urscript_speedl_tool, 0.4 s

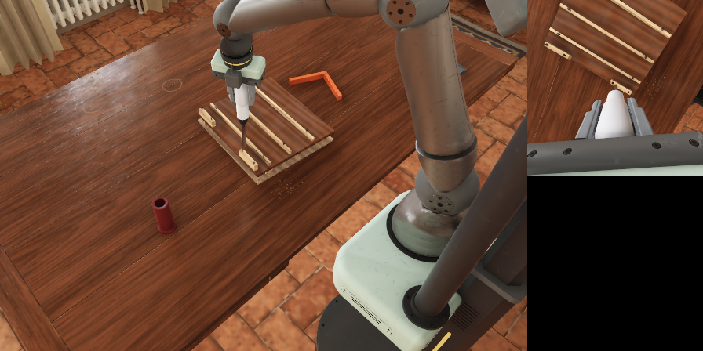R -53 707 821, 4 99 12, 95 0 -30, 34. Base. Camera 963, 0 77 63, 100 0 0

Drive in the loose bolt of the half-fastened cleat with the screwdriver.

speedl(in_tool([0.009, -0.014, 0.001, 0.00, 0.00, 0.00]), a=5)
rq_move(198)
set_base([0.000, 0.000, 0.000])
